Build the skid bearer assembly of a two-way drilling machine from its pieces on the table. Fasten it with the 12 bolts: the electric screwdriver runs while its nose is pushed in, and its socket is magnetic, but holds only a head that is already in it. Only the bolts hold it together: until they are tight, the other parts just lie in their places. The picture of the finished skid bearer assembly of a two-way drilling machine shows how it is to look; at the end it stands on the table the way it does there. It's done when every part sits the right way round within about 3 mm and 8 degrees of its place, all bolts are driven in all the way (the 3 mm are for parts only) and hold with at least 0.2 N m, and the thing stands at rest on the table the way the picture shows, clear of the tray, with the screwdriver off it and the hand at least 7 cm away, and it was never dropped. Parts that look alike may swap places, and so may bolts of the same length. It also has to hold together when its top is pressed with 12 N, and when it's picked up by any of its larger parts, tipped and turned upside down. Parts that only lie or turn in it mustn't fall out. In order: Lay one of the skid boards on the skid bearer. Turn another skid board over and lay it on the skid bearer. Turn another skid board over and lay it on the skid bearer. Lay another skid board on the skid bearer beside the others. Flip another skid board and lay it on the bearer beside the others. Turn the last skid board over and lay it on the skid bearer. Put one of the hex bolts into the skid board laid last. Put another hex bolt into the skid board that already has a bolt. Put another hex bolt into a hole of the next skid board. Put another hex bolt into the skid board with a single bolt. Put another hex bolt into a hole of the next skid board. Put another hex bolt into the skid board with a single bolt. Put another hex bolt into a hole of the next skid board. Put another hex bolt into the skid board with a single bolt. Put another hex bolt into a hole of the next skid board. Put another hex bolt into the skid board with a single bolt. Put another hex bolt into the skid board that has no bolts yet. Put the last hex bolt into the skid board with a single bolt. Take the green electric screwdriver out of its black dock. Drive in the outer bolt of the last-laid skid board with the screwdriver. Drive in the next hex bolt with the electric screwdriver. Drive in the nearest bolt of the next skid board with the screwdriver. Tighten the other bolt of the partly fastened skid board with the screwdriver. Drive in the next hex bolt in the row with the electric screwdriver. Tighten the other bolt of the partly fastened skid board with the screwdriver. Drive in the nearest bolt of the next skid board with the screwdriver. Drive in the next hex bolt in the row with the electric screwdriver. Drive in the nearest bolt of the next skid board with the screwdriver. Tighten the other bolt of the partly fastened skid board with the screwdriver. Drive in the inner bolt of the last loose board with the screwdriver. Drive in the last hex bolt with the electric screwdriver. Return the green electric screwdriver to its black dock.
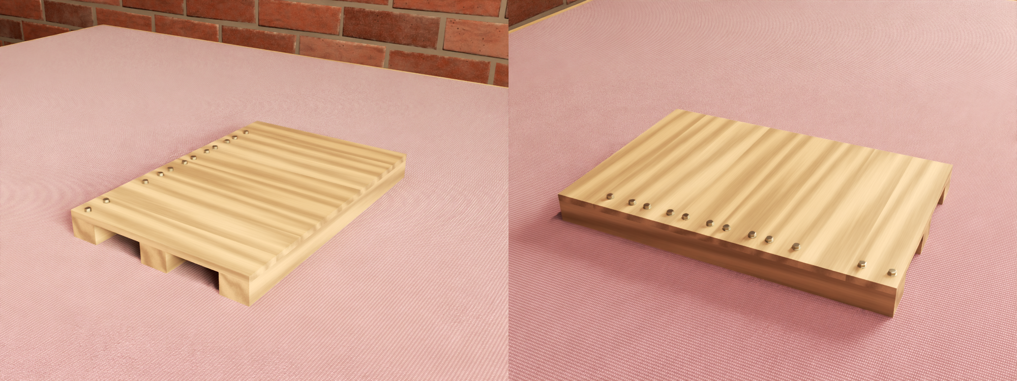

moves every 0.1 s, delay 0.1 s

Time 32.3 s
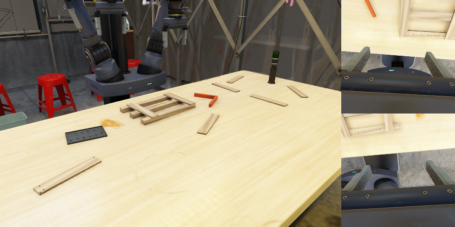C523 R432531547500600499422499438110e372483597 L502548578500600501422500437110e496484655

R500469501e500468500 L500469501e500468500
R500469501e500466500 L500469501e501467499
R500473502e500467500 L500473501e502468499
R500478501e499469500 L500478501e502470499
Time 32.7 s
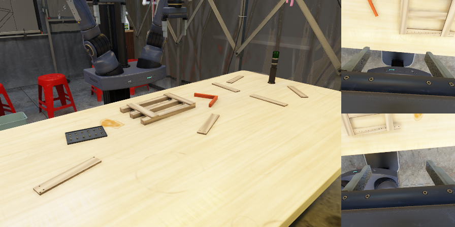C523 R431519547500600499422500438110e372473597 L502536578500600501422500438110e495474656

R500486501e499476500 L499486501e502477499
hold
L500499501
hold
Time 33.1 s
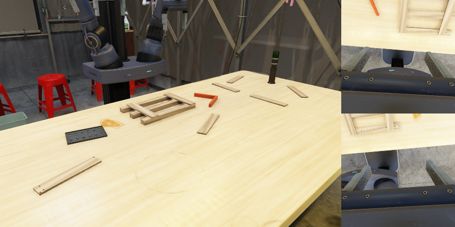C523 R431513547500600499422499438110e372464597 L501530578500600500422500437110e496465655

hold
hold
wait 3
L500499501500500500495
R497499498 L503499504500499500500
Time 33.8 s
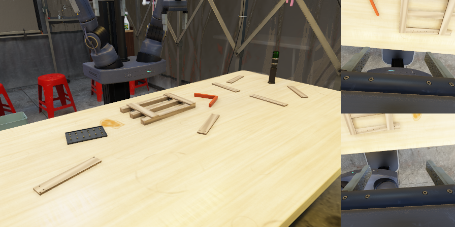C523 R431513547500600499422499438110e372464597 L502530578500600501422500438110e496465655

R493499493 L507499508500497500491
R485499485 L515499516500493500500
R478499477 L522500522500490500486
R471499468 L530500528500487500500
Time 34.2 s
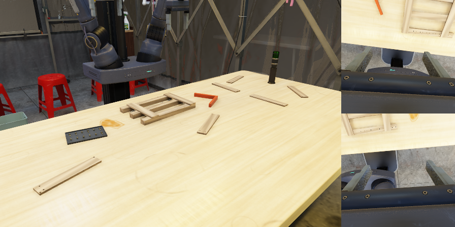C523 R427513542500600500422499438110e372464597 L506530582500600501426500432096e497465658

R467499462 L537498532500484500496
R466505462 L540498535500482500500
R469514466 L539499536500483500495
R473525471 L539500537500483500500
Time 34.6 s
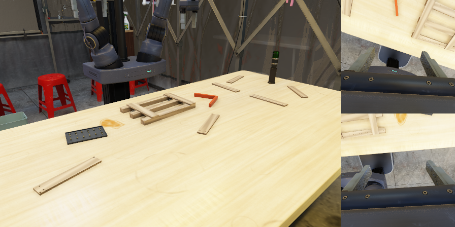C523 R414514527500600500422500438110e375464595 L521530594500600500444500417087e499464668

R477535474 L540500538500482499495
R481544479 L540500537500482499500
R482549481 L541500537500482500496
R484548483 L542499538500483500500
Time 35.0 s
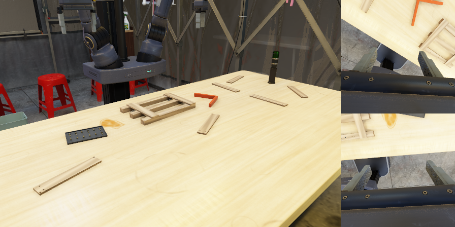C523 R404530516500600500422500437110e380464591 L538530609500600500467500406078e500463677

R486541485 L540498537500483500495
R490530490 L539499537500483500500
R493520494 L540502536500482500496
R496509497 L538509534500482499500
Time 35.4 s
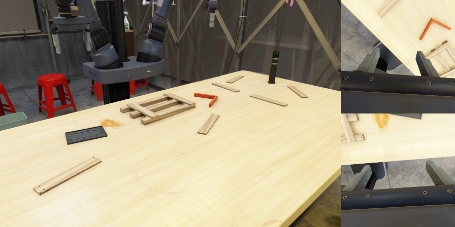C523 R399546510500600500422500437110e386465585 L555530624499600500491500400069e502464681

L535517531501483499495
L530526527501483500500
L526533523500483500495
L524539522500483499500
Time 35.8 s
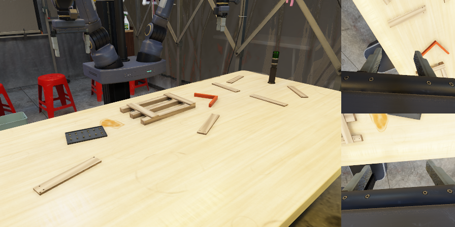C523 R399547510500600500422500437110e386466583 L570539636499600500517501401059e505465679

L523542521500483499496
L523542521500483499500
R500500501 L524542522500482500497
L524541522500482500500
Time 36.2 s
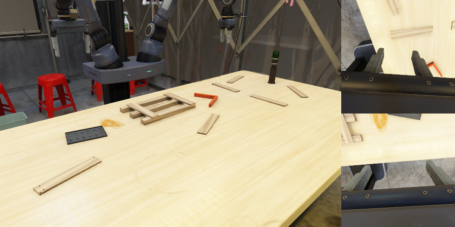C523 R399547510500600500422499437110e386466584 L580557645500600500541501409052e512468674

L524541522500483499500
L523541521500483499500
L523542520500483499500
L523541519500484499500
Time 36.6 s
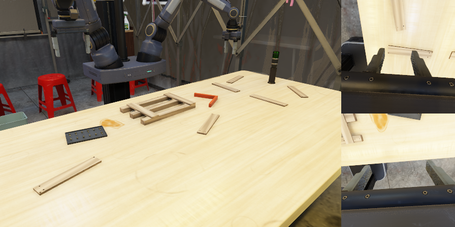C523 R399548510500600500422499437110e386466584 L590574653499600501563501422052e523476667

L521540519500484499500
L516535516499487499500
L511529512499491499500
L506523508500495500500
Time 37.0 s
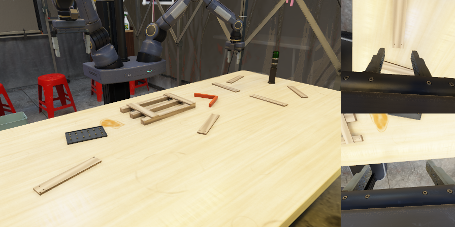C523 R399548510499600500422499437110e386466584 L598591660500600500577500437052e533486664

L502516503500498500500
L500510501
L499506500
L499503499
